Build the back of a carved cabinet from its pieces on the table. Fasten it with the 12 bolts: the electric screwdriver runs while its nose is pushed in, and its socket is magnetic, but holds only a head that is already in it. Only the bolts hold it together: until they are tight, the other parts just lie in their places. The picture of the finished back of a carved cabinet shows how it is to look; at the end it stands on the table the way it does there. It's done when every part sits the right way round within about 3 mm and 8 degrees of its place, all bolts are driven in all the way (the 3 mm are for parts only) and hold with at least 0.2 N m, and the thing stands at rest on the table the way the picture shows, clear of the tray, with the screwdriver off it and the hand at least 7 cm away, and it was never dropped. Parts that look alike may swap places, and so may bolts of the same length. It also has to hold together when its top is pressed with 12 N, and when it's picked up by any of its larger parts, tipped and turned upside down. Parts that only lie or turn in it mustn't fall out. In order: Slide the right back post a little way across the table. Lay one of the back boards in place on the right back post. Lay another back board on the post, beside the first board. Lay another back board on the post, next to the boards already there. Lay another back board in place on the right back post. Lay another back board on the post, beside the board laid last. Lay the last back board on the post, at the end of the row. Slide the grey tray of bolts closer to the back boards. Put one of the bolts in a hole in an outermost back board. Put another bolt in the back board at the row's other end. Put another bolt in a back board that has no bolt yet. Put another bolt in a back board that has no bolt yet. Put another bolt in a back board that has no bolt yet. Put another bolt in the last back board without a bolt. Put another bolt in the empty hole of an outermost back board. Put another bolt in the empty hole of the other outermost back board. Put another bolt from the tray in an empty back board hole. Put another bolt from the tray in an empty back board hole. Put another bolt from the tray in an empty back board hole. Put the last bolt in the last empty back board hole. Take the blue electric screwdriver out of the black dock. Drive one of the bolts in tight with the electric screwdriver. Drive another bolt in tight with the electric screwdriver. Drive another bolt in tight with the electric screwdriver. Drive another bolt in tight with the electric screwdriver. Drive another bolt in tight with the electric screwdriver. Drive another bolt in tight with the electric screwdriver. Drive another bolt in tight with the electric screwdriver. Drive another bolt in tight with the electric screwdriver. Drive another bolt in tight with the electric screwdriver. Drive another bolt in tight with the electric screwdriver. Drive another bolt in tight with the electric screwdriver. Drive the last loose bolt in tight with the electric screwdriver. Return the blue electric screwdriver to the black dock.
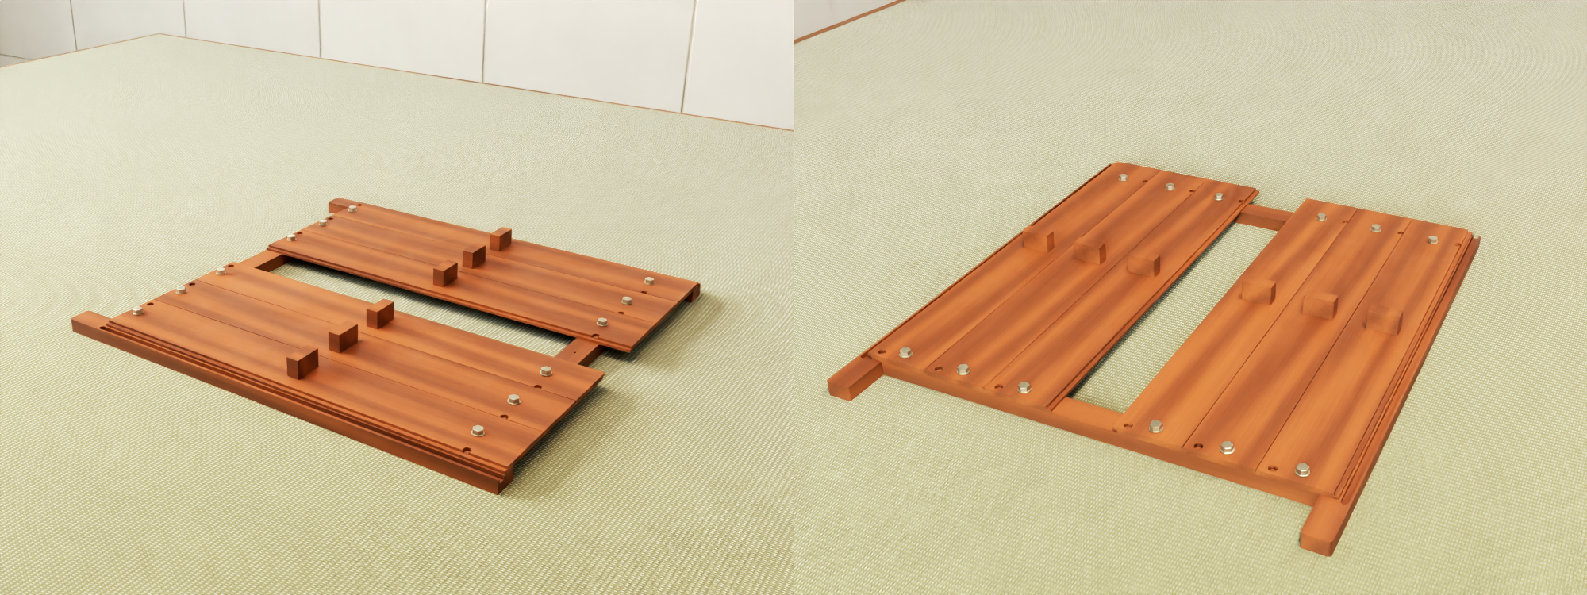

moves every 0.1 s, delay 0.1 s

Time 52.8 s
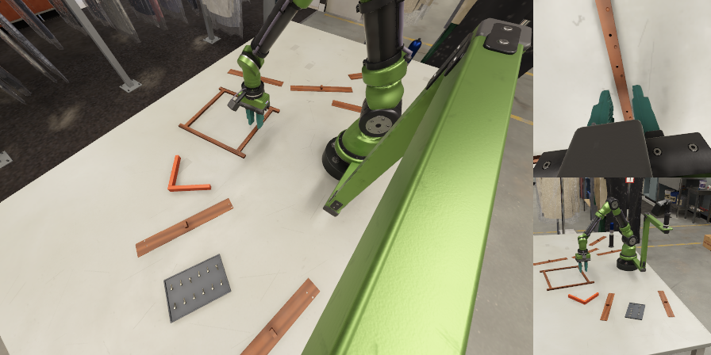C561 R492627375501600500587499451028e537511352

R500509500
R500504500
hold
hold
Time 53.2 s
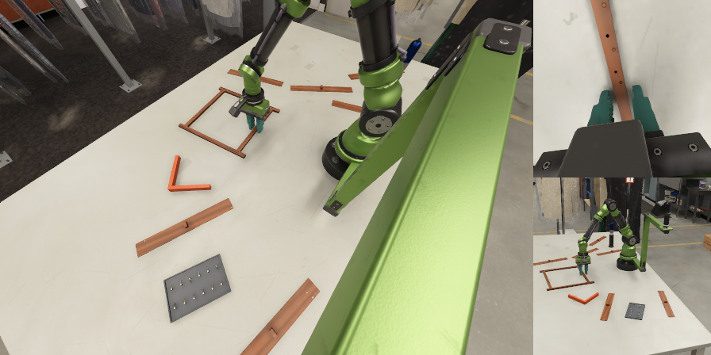C561 R492632375501600500587499451028e534513353

R500500500500500500472
hold
hold
hold
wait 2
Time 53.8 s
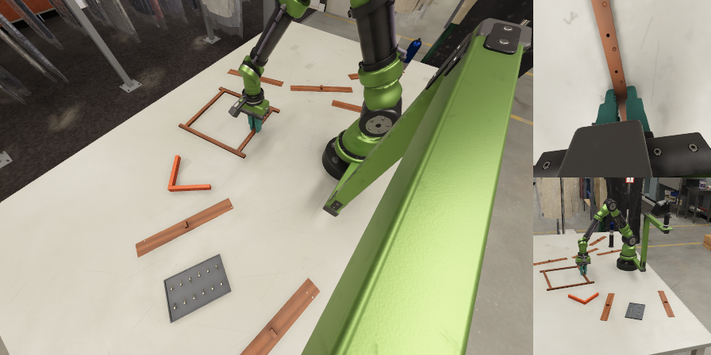C561 R491632375501600500587499451014e534513353

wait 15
R501500500
R503500500
R507500500
R512500499
R516500498
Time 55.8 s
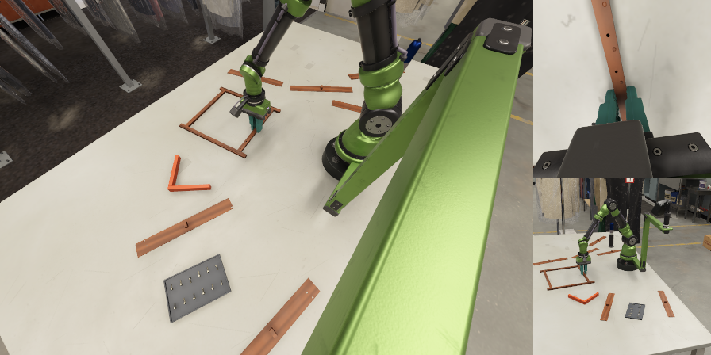C561 R493632375501600500587499451014e534512353

R520500498
R522500498
R520500498500500500500
R516500498
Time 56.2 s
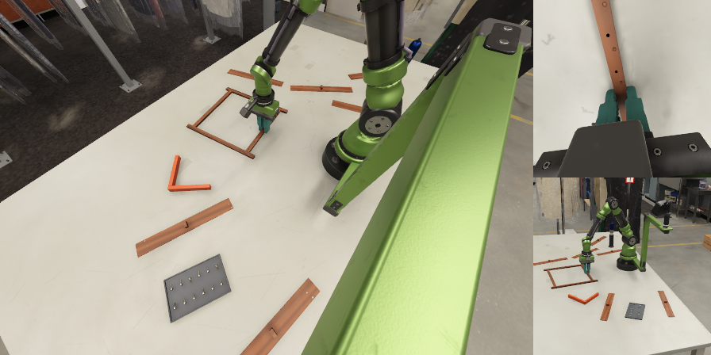C561 R501632374501600500587499451014e539510353

R511500498
R506500499
hold
R501500500
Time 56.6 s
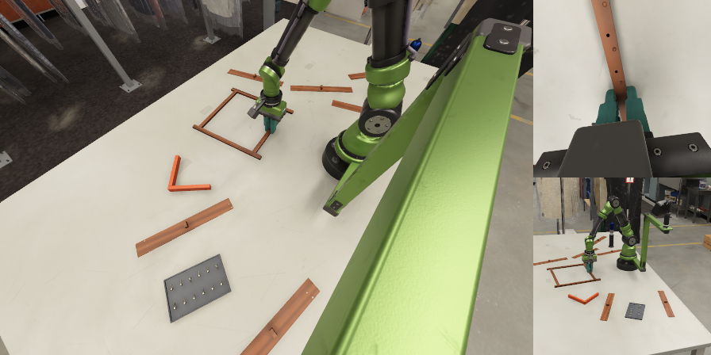C561 R506632373500600500587500451014e541509352

hold
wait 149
R500500500500500500514
hold
hold
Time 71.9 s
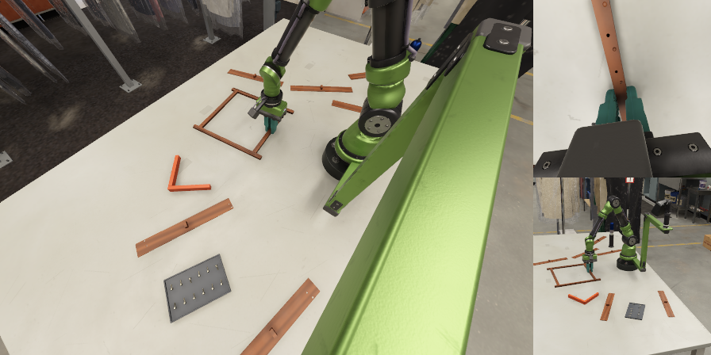C561 R506632373500600500587500451014e542508352

hold
hold
R500497500
R500493500
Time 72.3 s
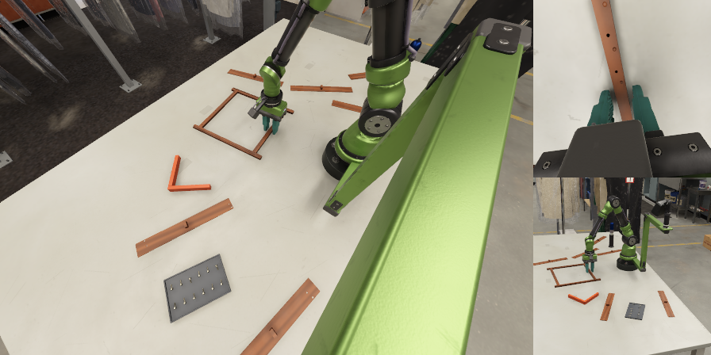C561 R506632373500600500587499451028e542508352

R499486499
R497480496500499500500
R492479488500496500500
R486481480500493500494
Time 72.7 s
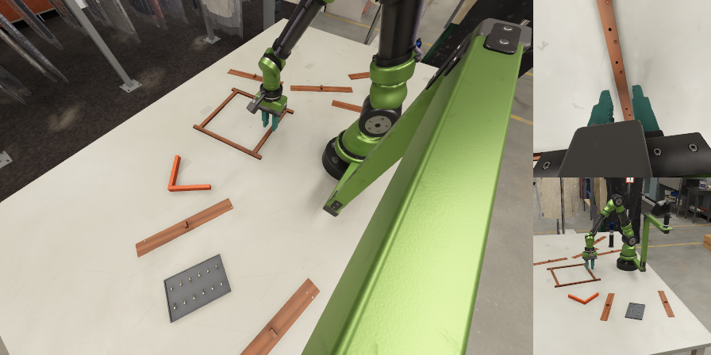C561 R505625372500600500588500452028e546506350

R479486470500490500500
R473490462500488500500
R471493457500486499504
R470495455499486500500
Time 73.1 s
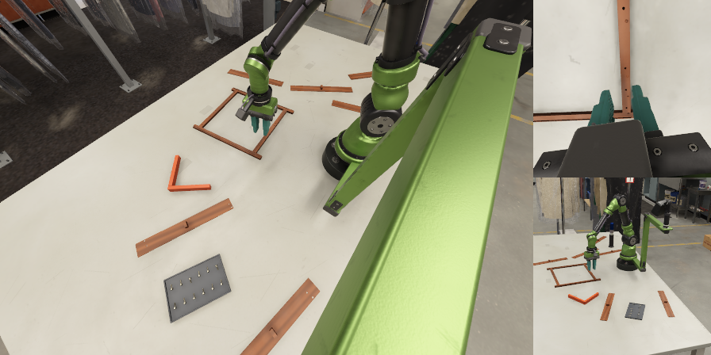C561 R496619358501600500594500466022e548505345

R470496455499486500500
R469497456500486500500
R469497456500486500500
R470497455499486501500
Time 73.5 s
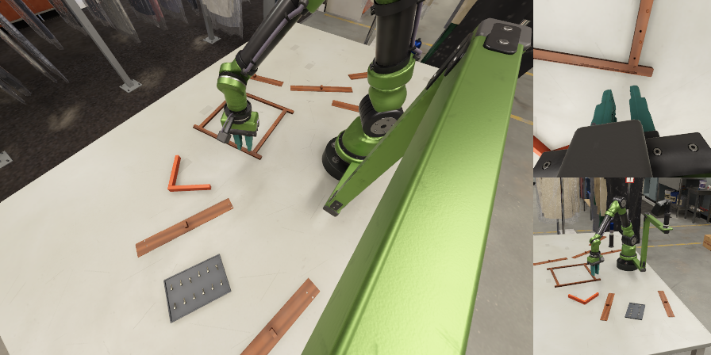C561 R483618339501600500599499487022e541507340

R471499455499486501500
R471500455500486500500
R470501455500486500500
R470501455500485500500
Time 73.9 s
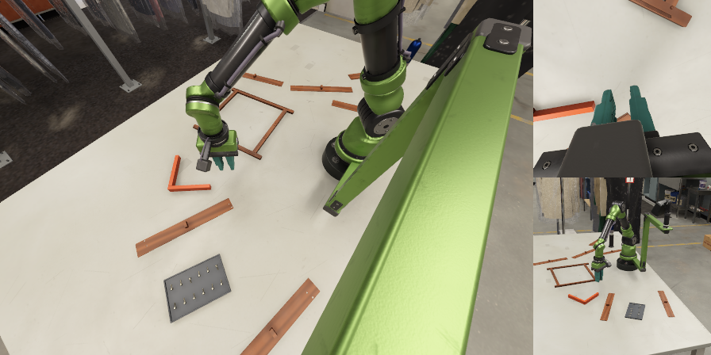C561 R470617320501600500600499508022e532512335

R470502456500485501500
R470504456499486501500
R470505455499486500500
R470505456500486500500
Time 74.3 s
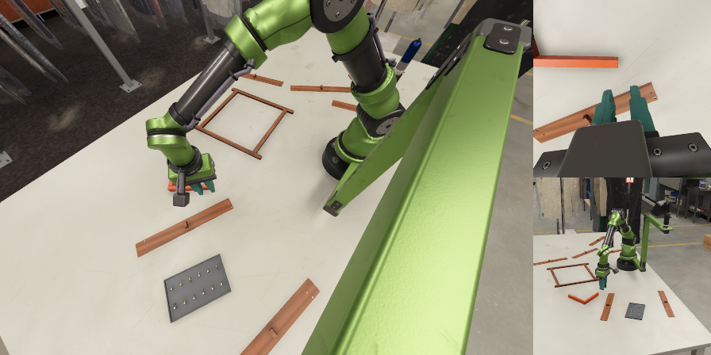C561 R458619301501600500596499529022e521521328

R473504460500487501500
R477504465499489501500
R483503474499492501500
R489503484500495501500
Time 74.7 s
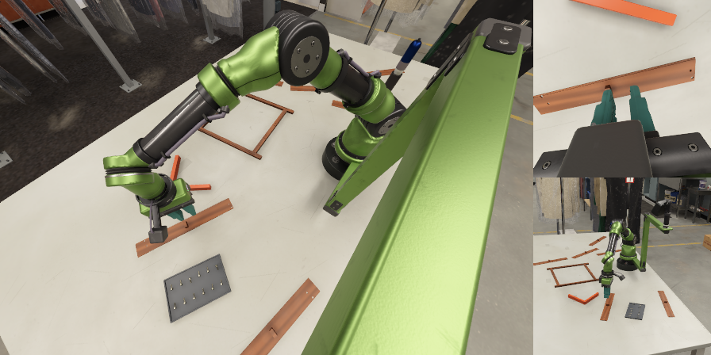C561 R447620285501600500589499546022e512534319

R494501493500497500500
R498500498500499500500
R499500500
hold
hold
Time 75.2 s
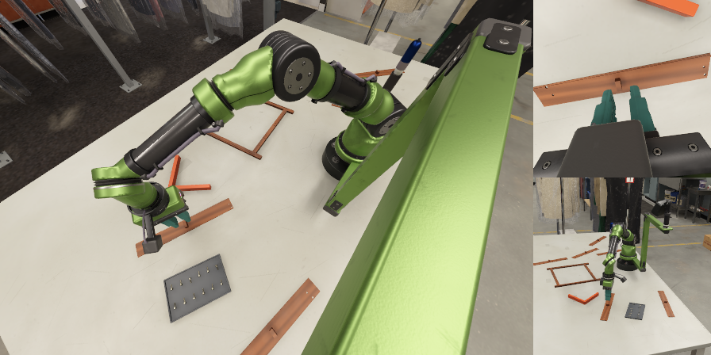C561 R445621282501600500587499549022e510538316

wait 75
R500502500
R499505499
R499511499
R498517498500499500500
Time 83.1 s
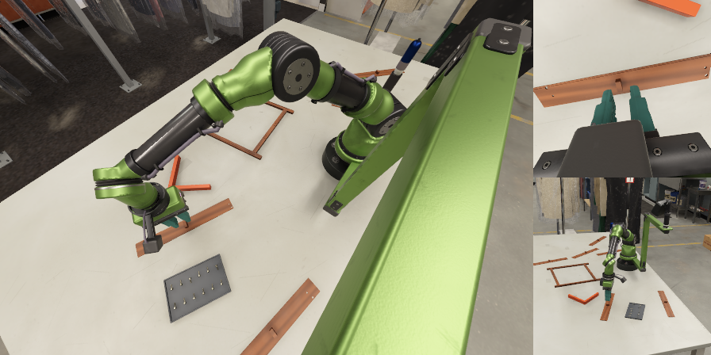C561 R445622282501600500587499549022e509539316

R498520498
R498517499
R499513500
R500508500e497504503
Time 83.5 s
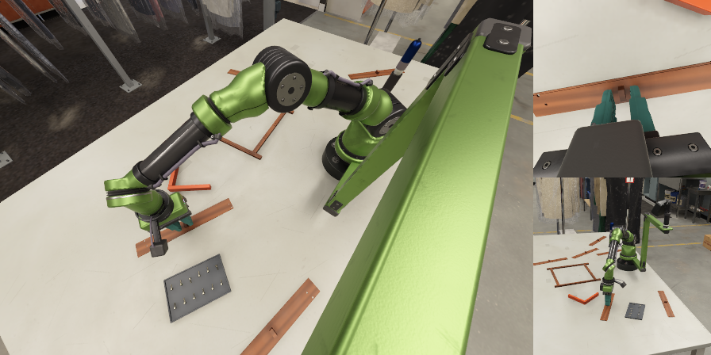C561 R444629281501600500587499549022e507543315

R500505500
hold
hold
R500499500500500500478
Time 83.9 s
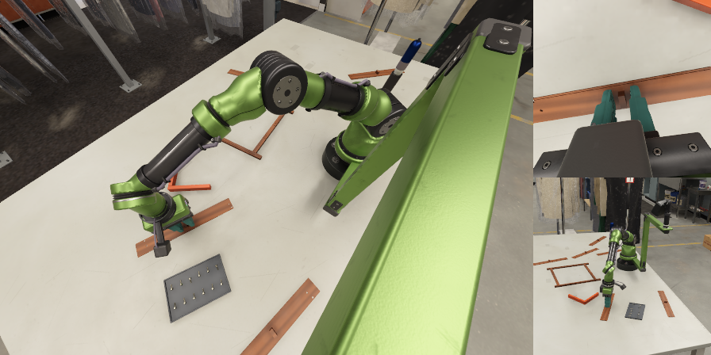C561 R444632281501600500587499549022e506544315

hold
R500500500
hold
hold
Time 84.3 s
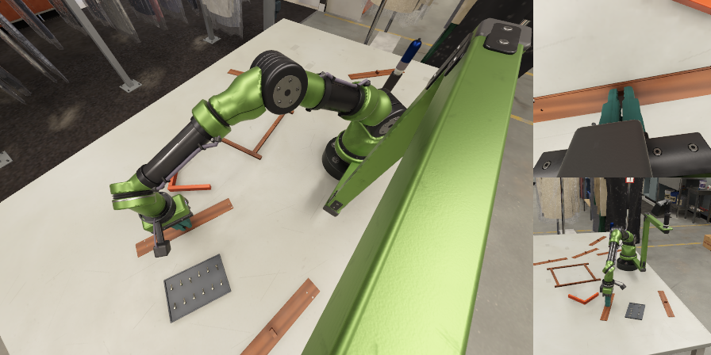C561 R444631281501600500587499549007e506544315

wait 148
R500499500
R500496500
R500490500
R500482502
R501477507500502500500
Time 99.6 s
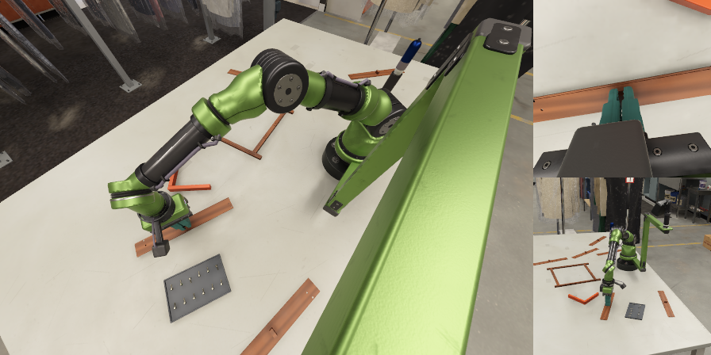C561 R444630281501600500587499549007e507543315

R504478517500506500500
R507484528500510500500
R509491540500514500500
R511496548500517500500
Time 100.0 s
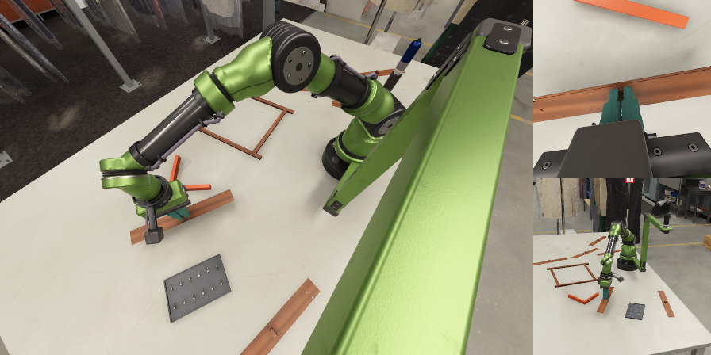C561 R445621288500600500591500542007e510535320

R512499551500518499500
R512500552500519499500
R512501553500519500500
R513501553500518500500
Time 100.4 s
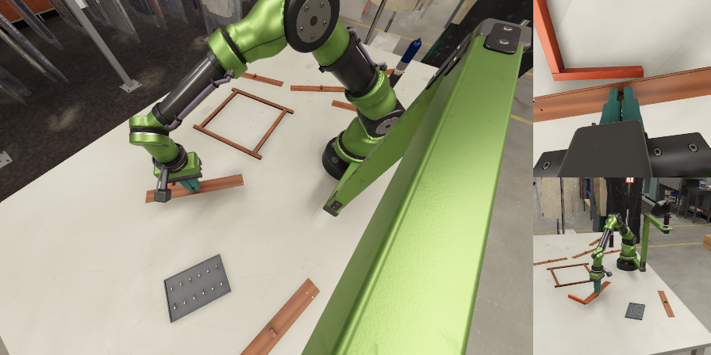C561 R450620309501600500599499517007e515526329

R513501553500518500500
R513501552500518500500
R513501552501518499500
R513500552501518499500
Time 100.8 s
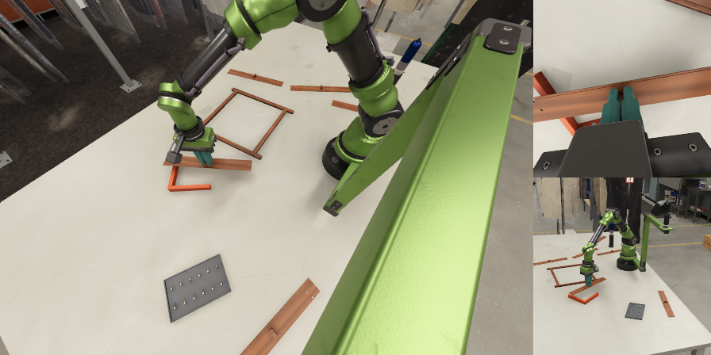C561 R456621331500600499599500490007e520521338

R513500553500518500500
R512502552500518500500
R510505545500516500500e503500519
R508508536500513500500
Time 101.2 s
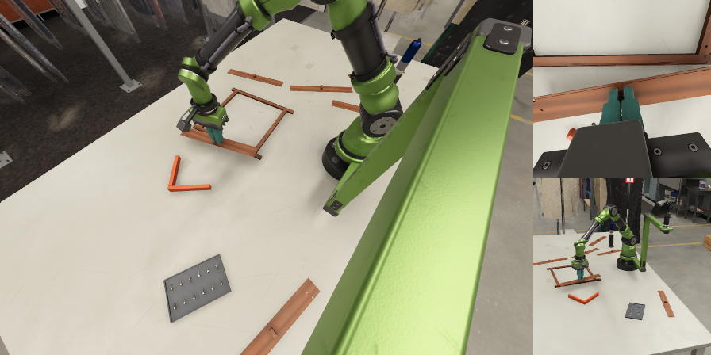C561 R461621354501600499593499464007e523518345

R505512523501508500500
R503514513501504500500
R501512505
R500507501
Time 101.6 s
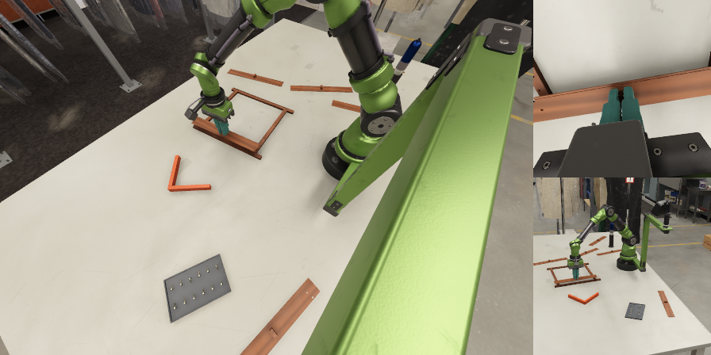C561 R463626365501600500587499451007e522520350

R500504499
R500501500
hold
hold
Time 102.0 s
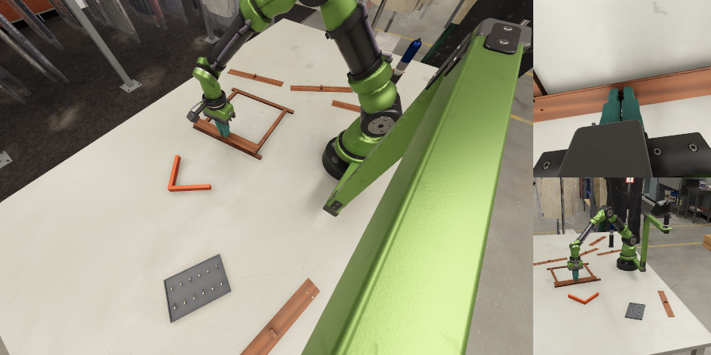C561 R463628365501600500587500451007e522521350

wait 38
R500501500
R500502501
R500503501
R499503501
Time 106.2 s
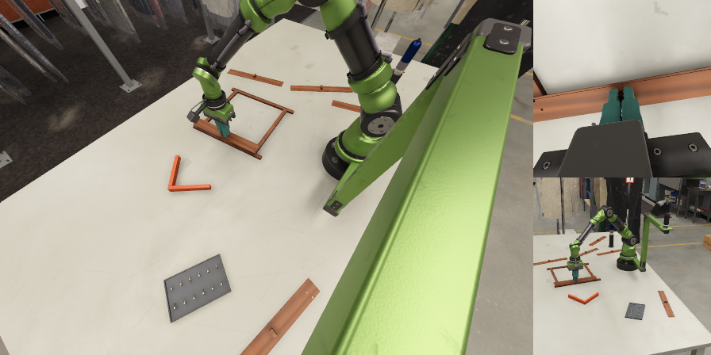C561 R463628365501600500587499451007e521521350

hold
R500502500
R500502500
R500503500
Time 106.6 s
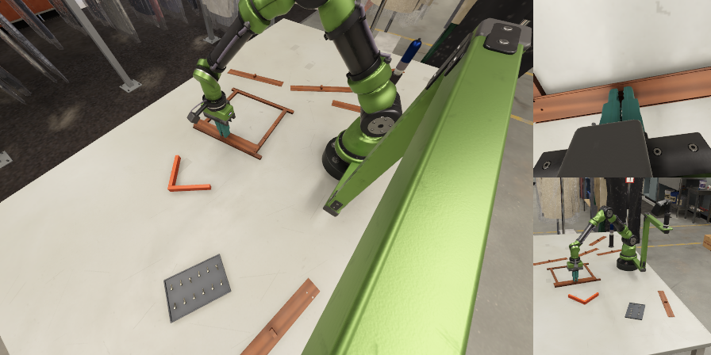C561 R463629365500600500587500451007e521522351

R500502500500500500500
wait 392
R501502500500500500515
hold
hold
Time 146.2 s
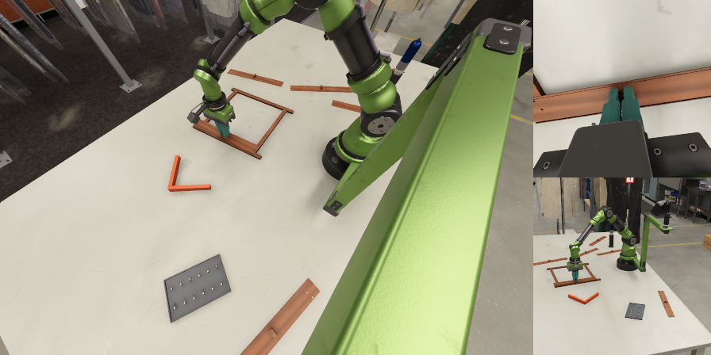C561 R463629366500600500587500451007e521522351

hold
hold
R500498500
R500494500
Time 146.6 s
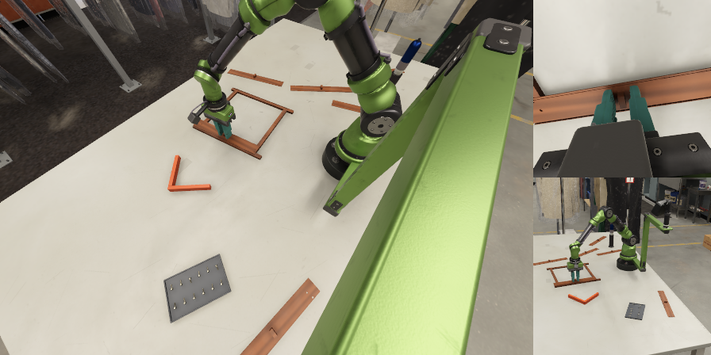C561 R463630366500600500587500451022e521522351

R501487503
R502482507
R504481518
R507483528500499500500
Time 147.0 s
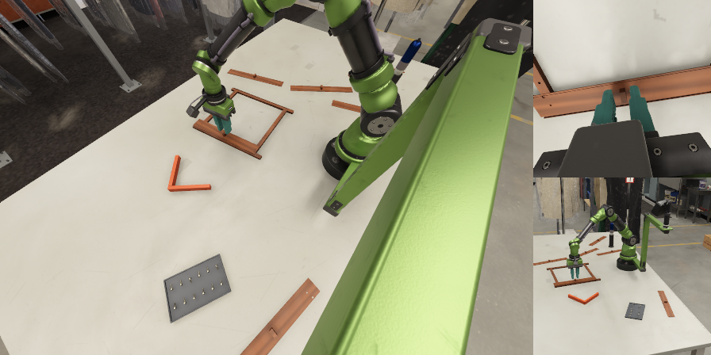C561 R464624368500600500587500451022e523520351

R510488538
R512493545500498500500
R513495549500498500500
R513496549500498499500
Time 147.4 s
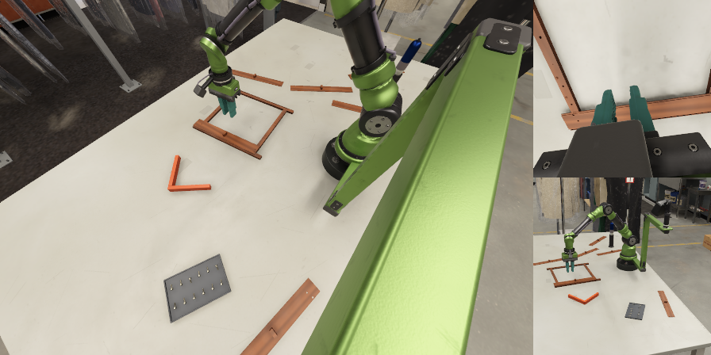C561 R468619385500600500588500453022e527518356

R514496549500498499500
R514497549500498500500
R514498549500498500500
R514499549500498500500
